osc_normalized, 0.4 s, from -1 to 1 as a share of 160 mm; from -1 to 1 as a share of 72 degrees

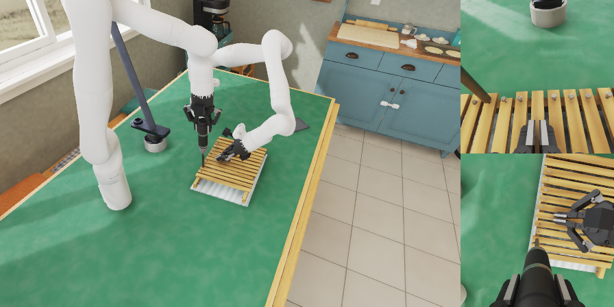R 285 -67 258, 1 -1 -100, 97 24 0, 36. L 334 -1 71, -70 -12 -70, -8 99 -10, 4. Camera 678 -801 889, -26 69 -67, 91 40 5

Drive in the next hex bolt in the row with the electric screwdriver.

[0.012, -0.053, 0.051, 0.000, 0.000, 0.000, 0.39, 0.000, 0.000, 0.000, 0.000, 0.000, 0.000, 0.84]
